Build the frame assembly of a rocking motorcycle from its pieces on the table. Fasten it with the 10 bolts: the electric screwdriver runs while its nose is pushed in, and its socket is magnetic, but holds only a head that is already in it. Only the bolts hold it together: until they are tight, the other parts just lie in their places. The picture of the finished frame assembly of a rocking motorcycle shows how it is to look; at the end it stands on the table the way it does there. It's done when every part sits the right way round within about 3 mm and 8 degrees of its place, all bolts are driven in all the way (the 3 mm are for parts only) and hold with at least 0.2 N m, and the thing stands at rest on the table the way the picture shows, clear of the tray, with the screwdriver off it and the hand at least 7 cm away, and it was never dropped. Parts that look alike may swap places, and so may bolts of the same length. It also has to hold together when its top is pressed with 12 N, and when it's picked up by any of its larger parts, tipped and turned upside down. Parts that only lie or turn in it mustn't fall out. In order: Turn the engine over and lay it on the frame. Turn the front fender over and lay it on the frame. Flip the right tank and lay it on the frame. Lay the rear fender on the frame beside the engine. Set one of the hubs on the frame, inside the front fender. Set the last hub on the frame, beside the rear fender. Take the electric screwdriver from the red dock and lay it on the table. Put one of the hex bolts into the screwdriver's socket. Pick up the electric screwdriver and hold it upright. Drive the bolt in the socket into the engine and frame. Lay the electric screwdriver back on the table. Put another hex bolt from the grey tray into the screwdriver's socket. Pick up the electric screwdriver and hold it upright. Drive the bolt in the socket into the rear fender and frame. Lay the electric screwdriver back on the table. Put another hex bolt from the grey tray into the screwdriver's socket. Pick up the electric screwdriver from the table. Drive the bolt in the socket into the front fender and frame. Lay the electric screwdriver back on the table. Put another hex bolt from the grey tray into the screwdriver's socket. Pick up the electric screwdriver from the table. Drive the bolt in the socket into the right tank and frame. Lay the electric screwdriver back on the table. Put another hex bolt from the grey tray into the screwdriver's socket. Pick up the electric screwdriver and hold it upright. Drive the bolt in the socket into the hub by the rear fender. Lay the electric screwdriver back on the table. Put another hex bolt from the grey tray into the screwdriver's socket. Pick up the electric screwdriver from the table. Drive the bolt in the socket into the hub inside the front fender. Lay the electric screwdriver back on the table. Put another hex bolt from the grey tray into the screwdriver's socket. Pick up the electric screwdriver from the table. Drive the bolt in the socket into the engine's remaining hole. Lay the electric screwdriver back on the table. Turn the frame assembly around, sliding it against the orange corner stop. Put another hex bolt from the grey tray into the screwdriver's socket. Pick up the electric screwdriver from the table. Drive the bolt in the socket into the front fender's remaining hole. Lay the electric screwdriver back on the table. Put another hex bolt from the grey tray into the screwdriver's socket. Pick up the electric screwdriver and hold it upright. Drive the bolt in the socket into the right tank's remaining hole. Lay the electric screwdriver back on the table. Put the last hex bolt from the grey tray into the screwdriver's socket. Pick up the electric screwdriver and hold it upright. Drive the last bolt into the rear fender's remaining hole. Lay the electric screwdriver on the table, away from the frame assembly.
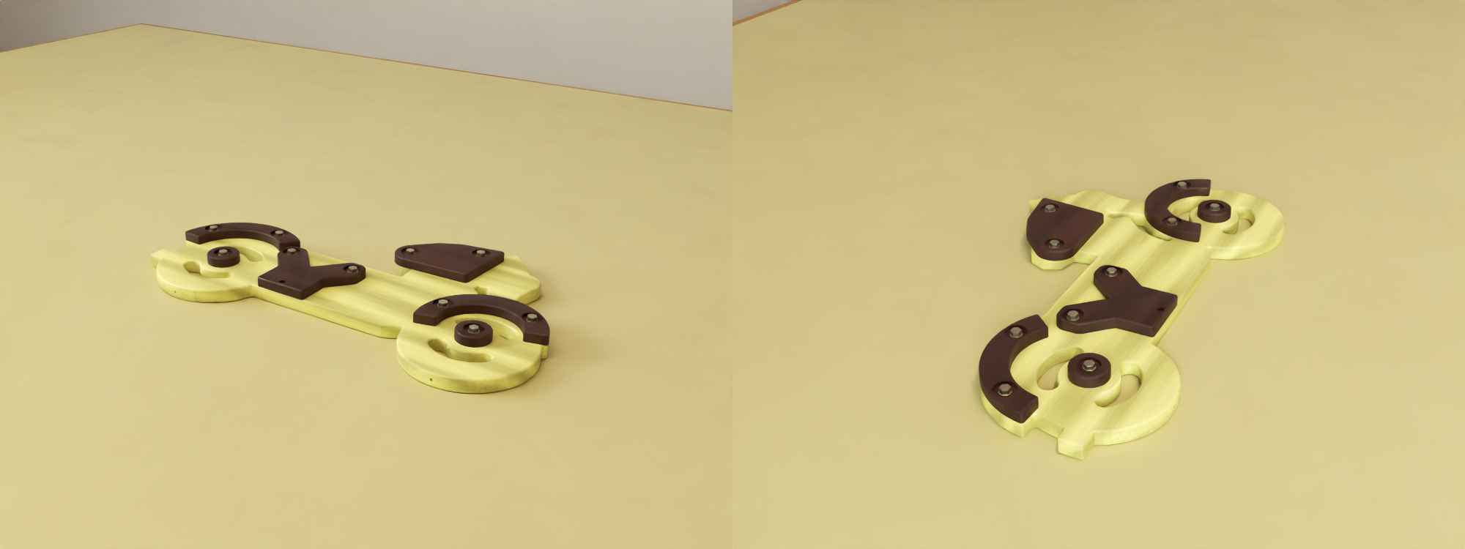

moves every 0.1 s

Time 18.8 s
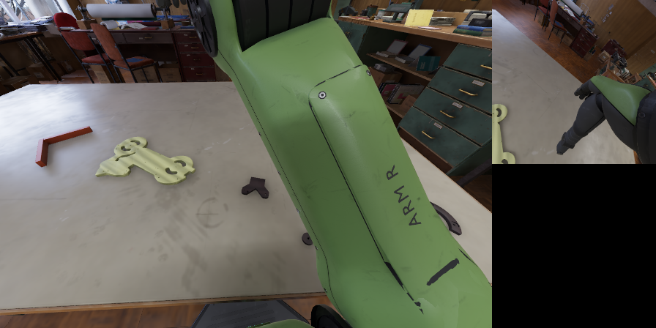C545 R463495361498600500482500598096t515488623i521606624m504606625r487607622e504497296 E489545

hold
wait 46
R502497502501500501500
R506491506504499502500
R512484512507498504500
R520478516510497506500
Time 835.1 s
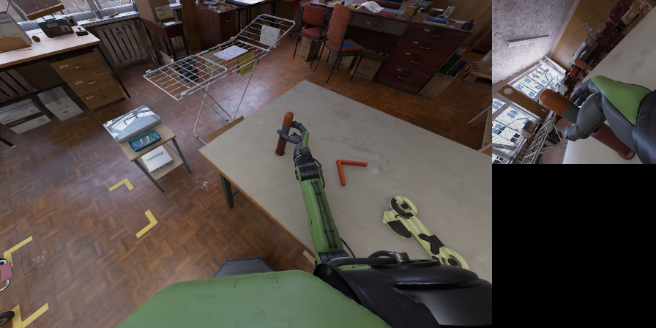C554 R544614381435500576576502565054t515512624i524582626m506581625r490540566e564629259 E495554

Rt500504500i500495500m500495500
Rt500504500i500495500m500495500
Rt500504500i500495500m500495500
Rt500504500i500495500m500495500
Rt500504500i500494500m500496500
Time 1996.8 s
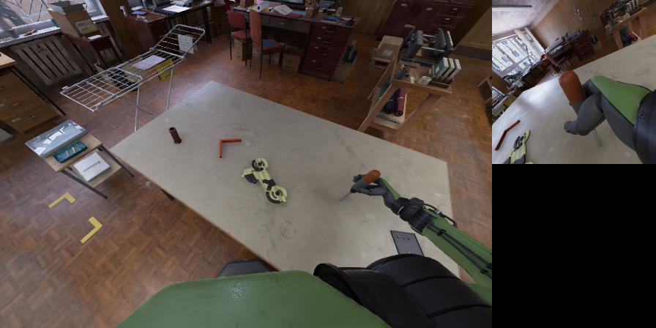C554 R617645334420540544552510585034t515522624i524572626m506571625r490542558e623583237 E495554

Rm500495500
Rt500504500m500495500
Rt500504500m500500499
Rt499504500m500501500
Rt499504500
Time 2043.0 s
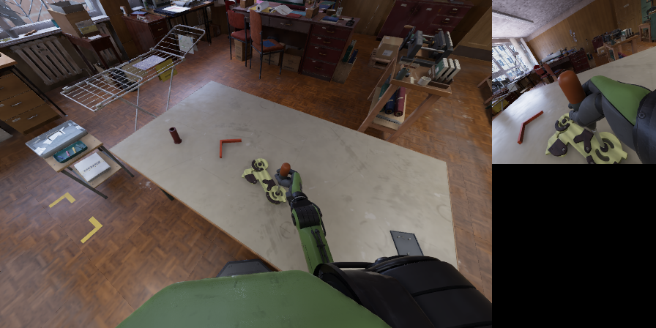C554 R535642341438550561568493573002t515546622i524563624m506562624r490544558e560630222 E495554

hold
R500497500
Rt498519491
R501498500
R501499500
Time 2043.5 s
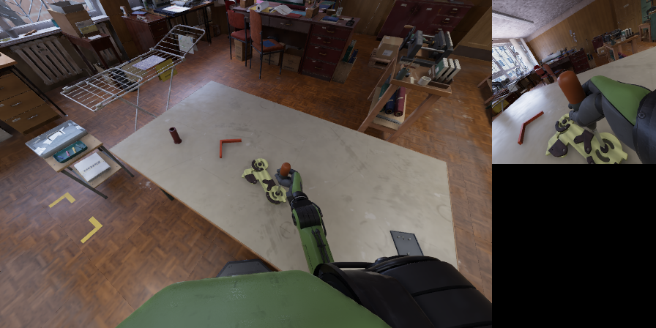C554 R536641341438549561568493573002t515546622i524563624m506562624r490544558e561630222 E495554

R500501500t498520490m500492496
hold
R500501500
hold
hold
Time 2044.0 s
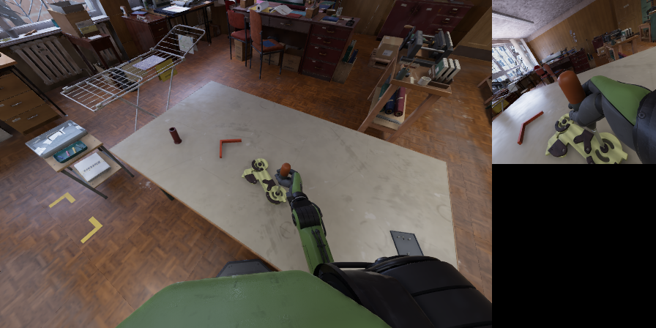C554 R536642341438549561567493573001t515546622i524563624m507562624r490544558e561630222 E495554

Rt499520490
hold
hold
hold
hold
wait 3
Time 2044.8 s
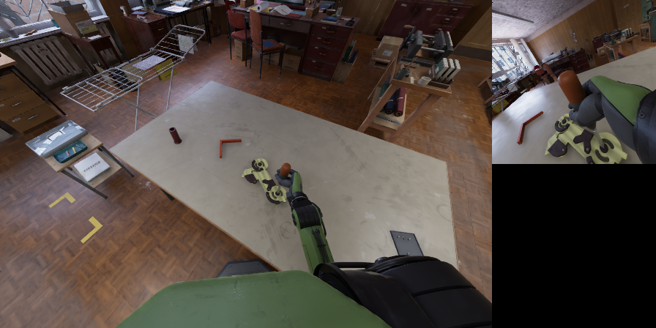C554 R536642341438549561567493573001t515546621i524563624m507562624r490544558e561630222 E495554

hold
hold
hold
hold
hold
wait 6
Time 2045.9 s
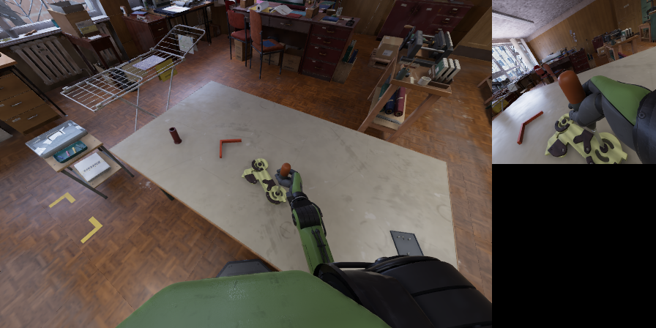C554 R536642341438549561567493573001t515546621i524563624m507562624r490544558e561630222 E495554

hold
hold
Rt500520490
hold
R500499500
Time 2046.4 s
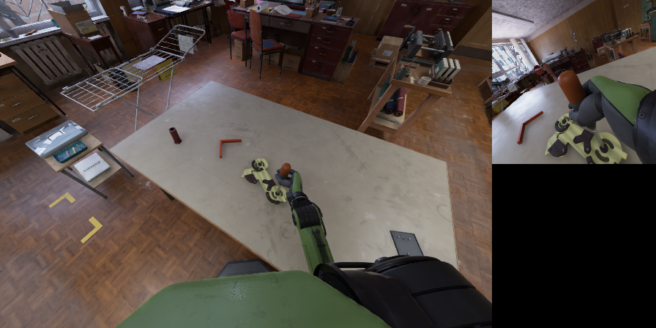C554 R536642341438549561567493574001t516547621i524563624m507562624r490544558e561630222 E495554

R500497500
R499496499
hold
hold
hold
R500500500
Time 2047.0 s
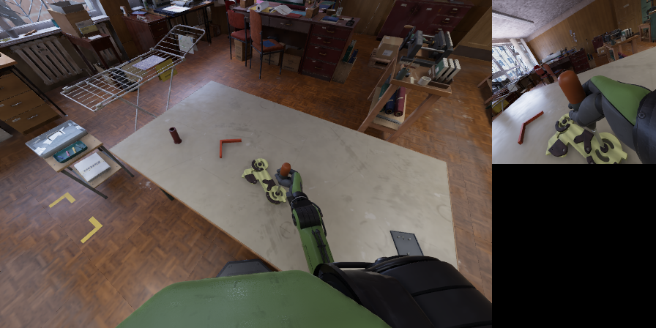C554 R536641341438549561567493573001t516547621i524563624m507562624r490544558e561629222 E495554

hold
R500501499
R500501499
R500501500
hold
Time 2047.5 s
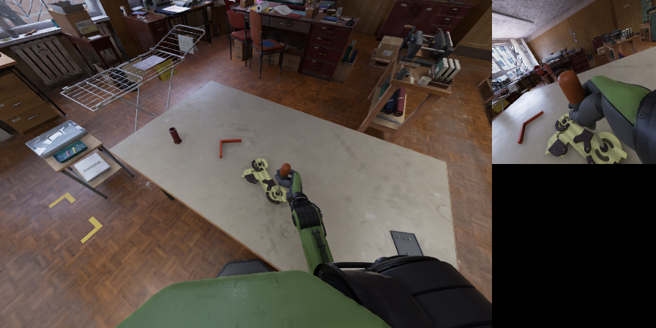C554 R536642341438549561567493574001t516547621i524563624m507562624r490544558e561629222 E495554

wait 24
R500499500
R500497500
hold
hold
hold
hold
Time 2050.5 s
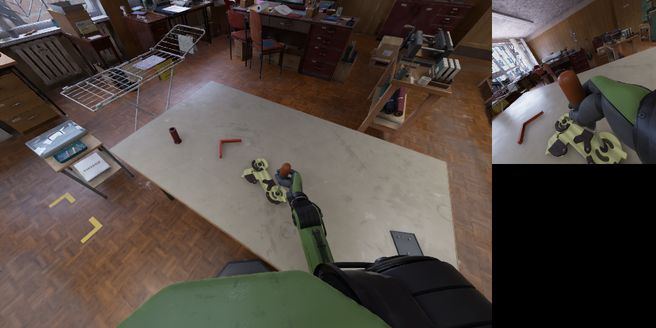C554 R536642341438549561567493573001t516547621i524563624m507562624r490544558e561629222 E495554

hold
R500500500
R500501500
R500501499
hold
R500500500
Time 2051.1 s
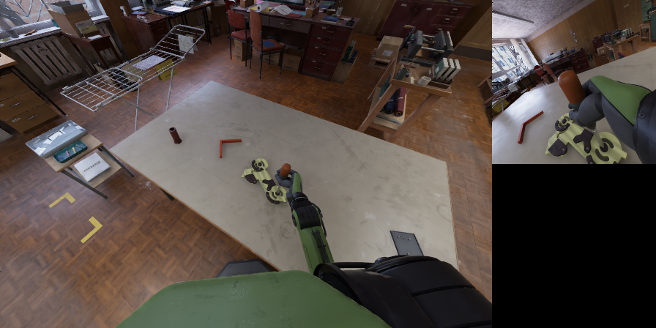C554 R536642341438549561567493574001t516547621i524563624m507562624r490544558e561629221 E495554

Rt500519490
hold
Rt500519491
hold
hold
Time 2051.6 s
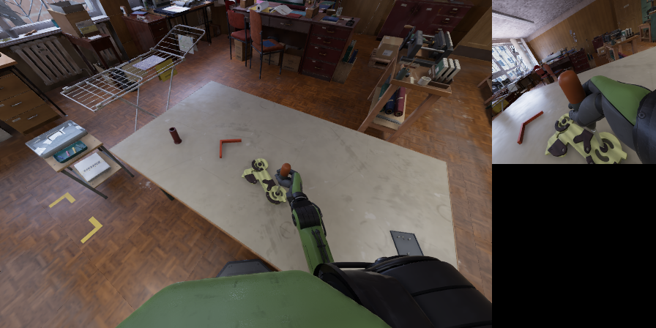C554 R536642341438549561567493574001t516547621i524563624m507562624r490544558e561629222 E495554

hold
hold
hold
hold
hold
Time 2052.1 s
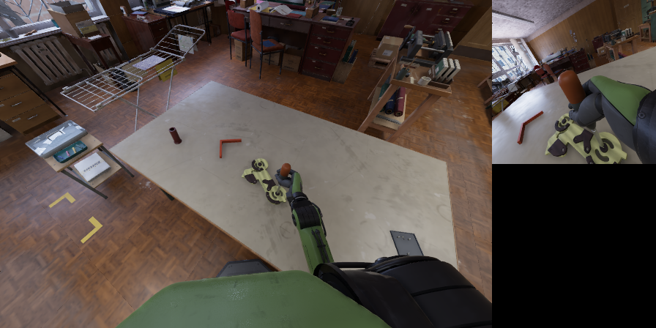C554 R536642341438549561567493574001t516547621i524563624m507562624r490544558e561629222 E495554

hold
hold
hold
hold
hold
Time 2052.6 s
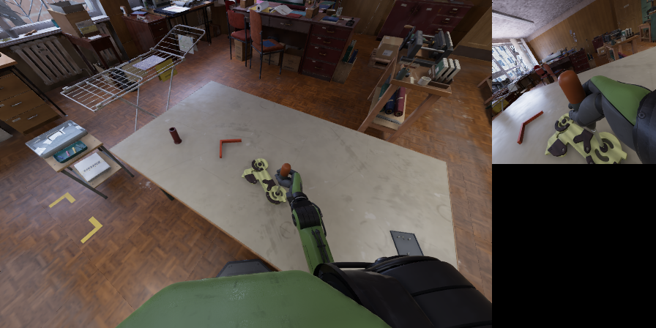C554 R536642341438549561567493574001t516547621i524563624m507562624r490544558e561629222 E495554

hold
hold
hold
hold
hold
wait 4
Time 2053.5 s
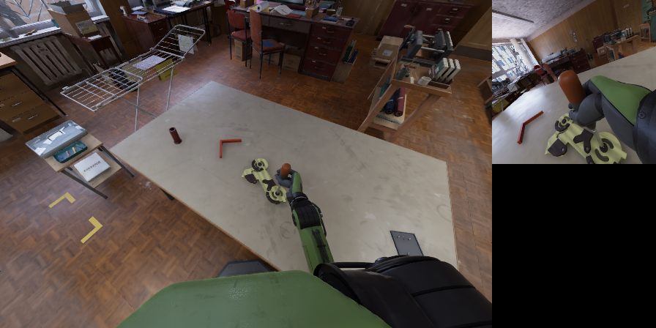C554 R536642341438549561567493574001t516547621i524563624m507562624r490544558e561629222 E495554

hold
hold
R500499500
R500497500
hold
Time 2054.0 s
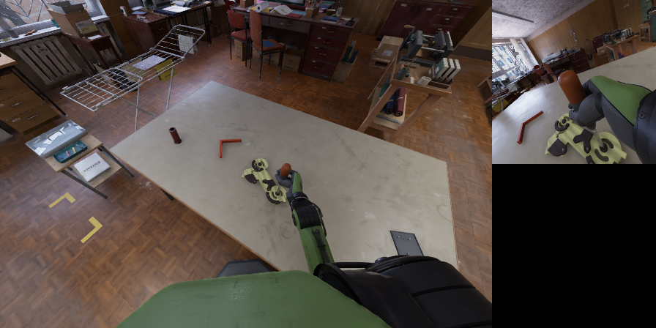C554 R536642341438549561567493574001t516547621i524563624m507562624r490544558e561629222 E495554

R500497499
hold
hold
hold
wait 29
R501499499
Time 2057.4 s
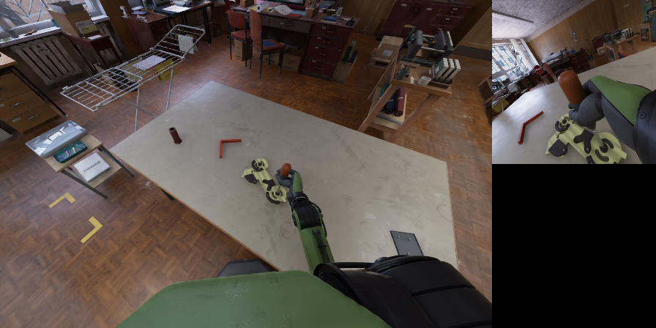C554 R536642341438549561567493574001t516547621i524563624m507562624r490544558e561629221 E495554

hold
R501499499
hold
R500501499
R500502500
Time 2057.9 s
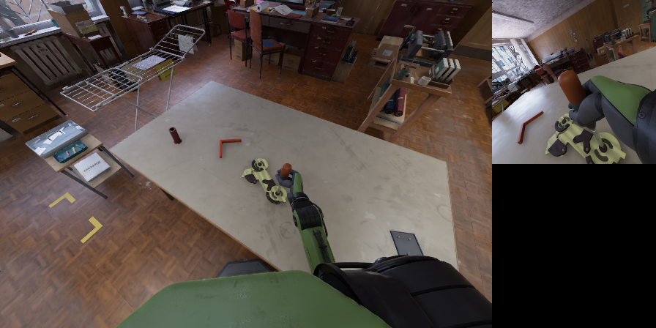C554 R536642340438549561567493574001t516547621i524563624m507562624r490544558e562629221 E495554

R500502500
hold
Rr500499499
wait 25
R500500500
R500498500
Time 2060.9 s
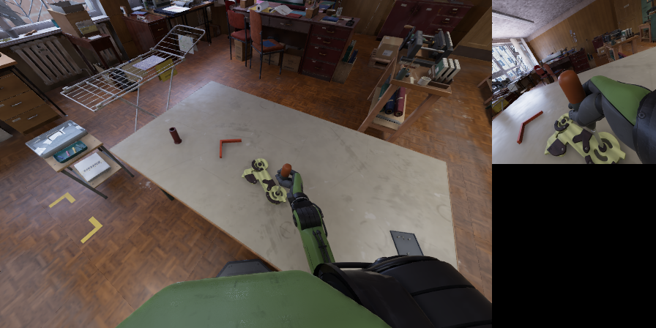C554 R536642340438549561567493574001t516547621i524563624m507562624r490544557e562629221 E495554

R500497500
hold
R499496500
R499497500
R499498501
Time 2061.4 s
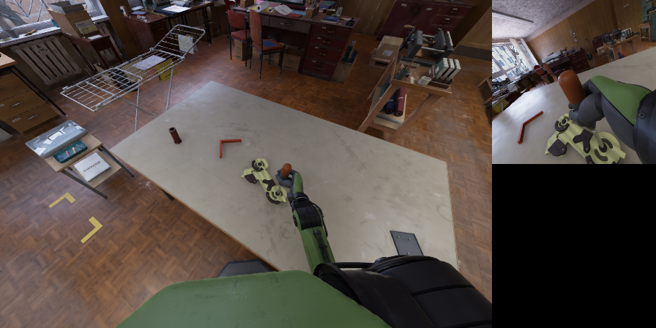C554 R536641340438549561567493574001t516547621i524563624m507562624r490544557e562629221 E495554

R500500501
R500501500
R500502500
hold
hold
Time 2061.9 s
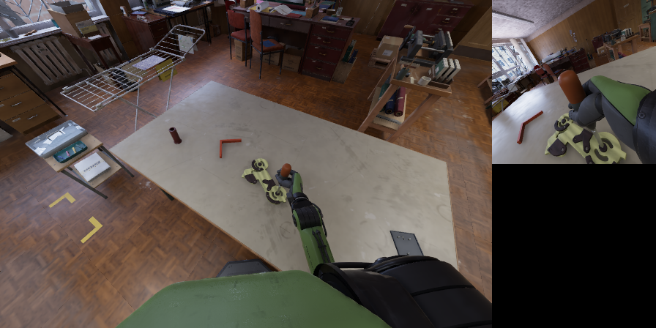C554 R536642341438549561567493574001t516547621i524563624m507562624r490544557e561629221 E495554

hold
Rt499519491
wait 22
R500499499
R500500499
R500500498
R500501498
R500501499
R500501500
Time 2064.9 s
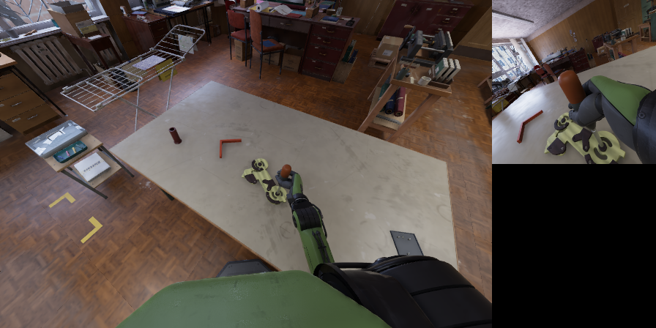C554 R536643340438549561567493574001t516547622i524563624m507562624r490544557e561629221 E495554

hold
hold
hold
hold
hold
Rm499492497
Rt498520490
hold
hold
hold
Rt499519491
hold
Rt499519490
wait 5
Rt498519491
hold
hold
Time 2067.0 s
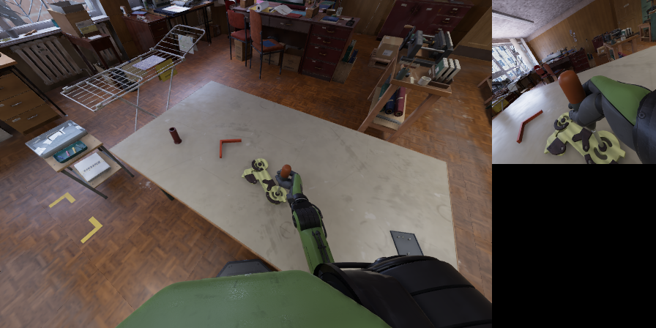C554 R536643340438549561567493574001t516547621i524563624m507562624r490544557e561629221 E495554

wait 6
R500500500
R500501500
R500501500
hold
hold
hold
hold
Rt499519490
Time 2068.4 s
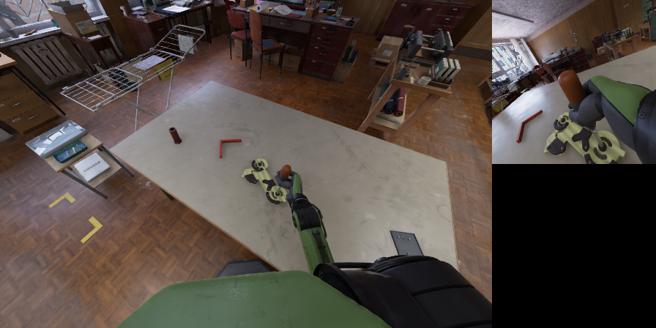C554 R536644340438549561567493574000t516547621i524563624m507562624r490544557e561629221 E495554

hold
hold
Rt498518491
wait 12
Rm499492496
hold
hold
hold
hold
hold
hold
hold
R499501500
R499502500
R500504499
R500504499
R500505500
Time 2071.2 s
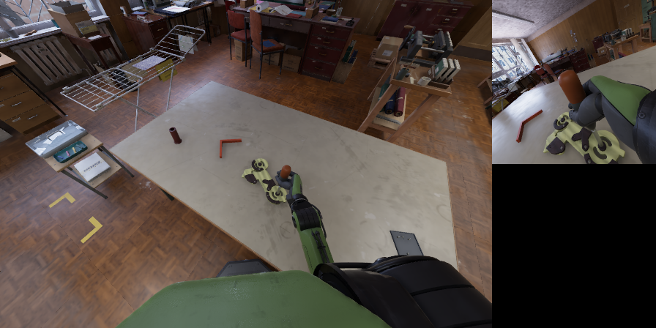C554 R536644340438549561567493574000t516547621i524563624m507562624r490544557e561629221 E495554

hold
hold
Rr500499499
hold
hold
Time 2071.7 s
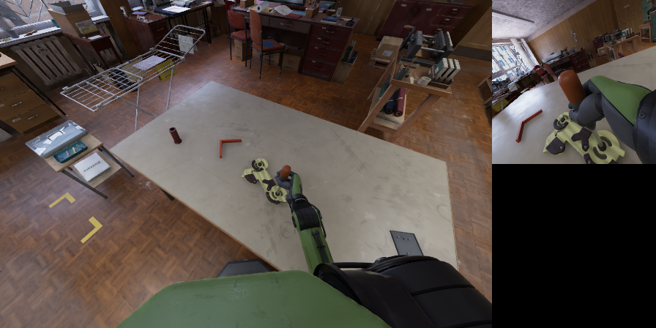C554 R536645340438549561567493574000t516547621i524563624m507562624r490544557e561629221 E495554

hold
hold
hold
hold
hold
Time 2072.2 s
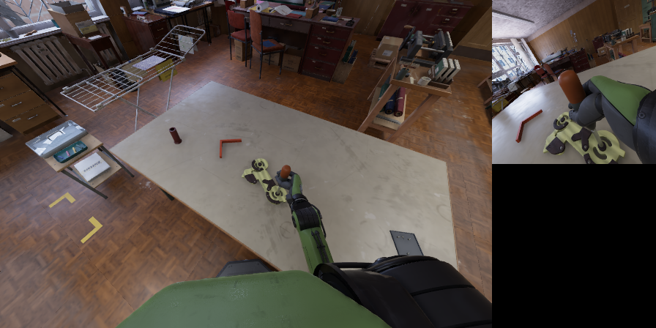C554 R536645340438549561567492574000t516547621i524563624m507562624r490544557e561629221 E495554

hold
Rt498518492
hold
Rt498519491
hold
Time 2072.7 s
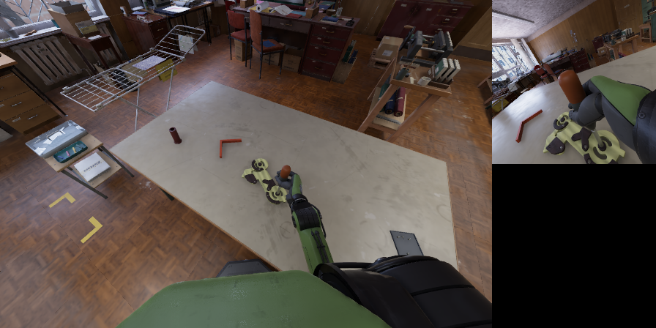C554 R536645340438549561567493574001t516546622i524563624m507562624r490544557e561629221 E495554

hold
hold
hold
hold
hold
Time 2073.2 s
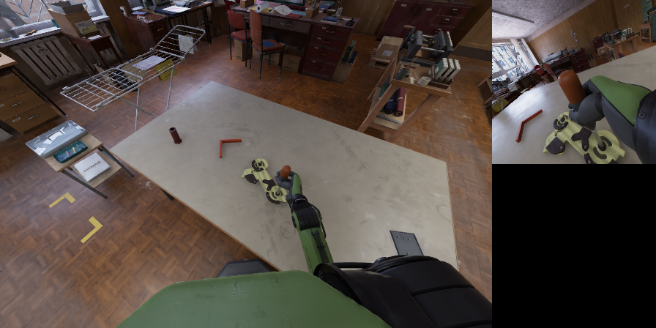C554 R536645340438549561567493574001t516547622i524563624m507562624r490544557e561629221 E495554

hold
hold
hold
hold
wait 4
R500504499
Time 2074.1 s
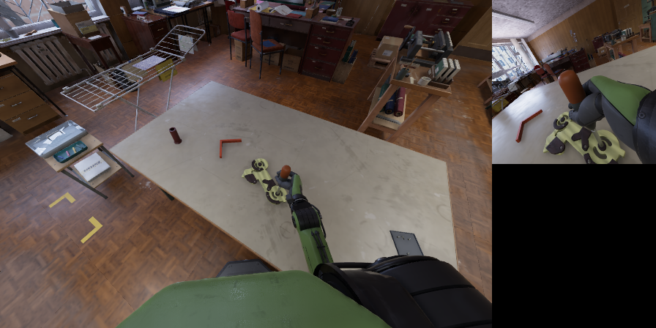C554 R536645340438549561567493574001t516547622i524563624m507562624r490544557e561629221 E495554

R500505499
R500507500
R500507500
R500507500
R500507499r500499499
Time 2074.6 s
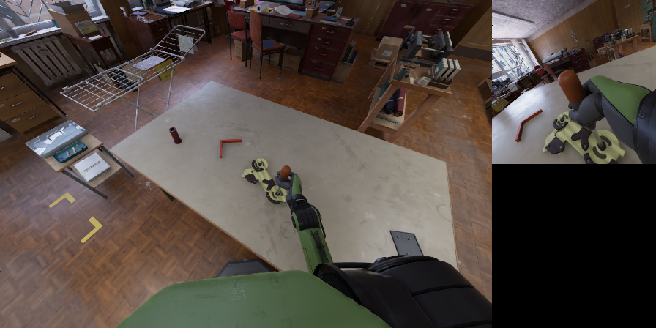C554 R536646341438549561567492574001t516546622i524563624m507562624r490544557e561629221 E495554

R500508499
hold
R500509500t497519491
hold
R500509499
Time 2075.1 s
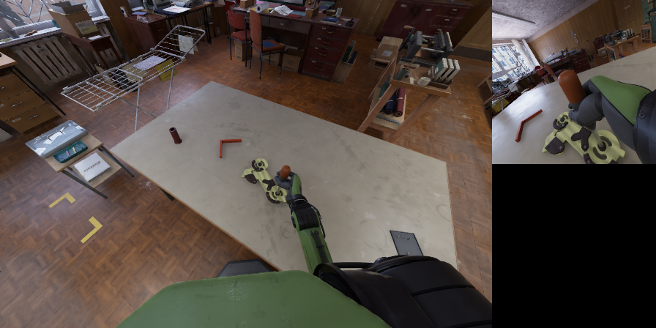C554 R536646341438549561567492574001t516546622i524563624m507561624r490544557e561629222 E495554

hold
hold
hold
Rm499493497
R500509499
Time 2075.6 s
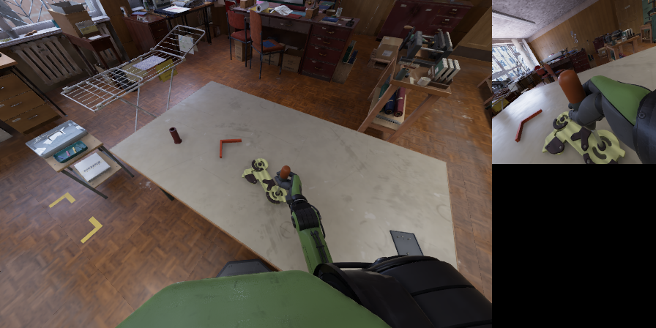C554 R536646341438549561567492574001t516546622i524563624m507562624r490544557e561629222 E495554

hold
hold
R500509499
hold
hold
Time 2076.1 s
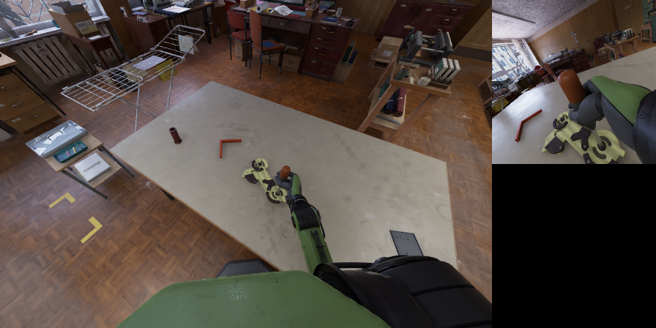C554 R536646341438549561567492574001t516546622i524563624m506562624r490544557e561629222 E495554

Rt496519491
R500509499
hold
hold
Rm499492496
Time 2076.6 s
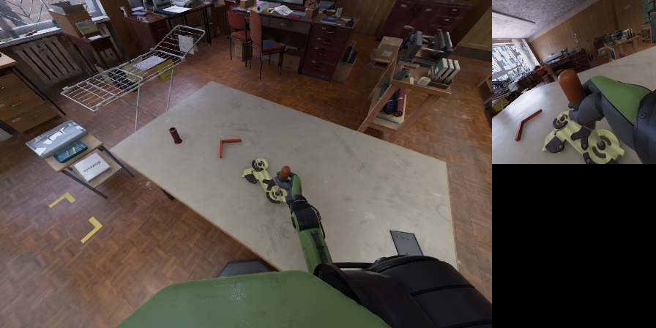C554 R536646341438549561567492574002t516547622i524564624m506562624r490544557e561629221 E495554

hold
hold
hold
hold
hold
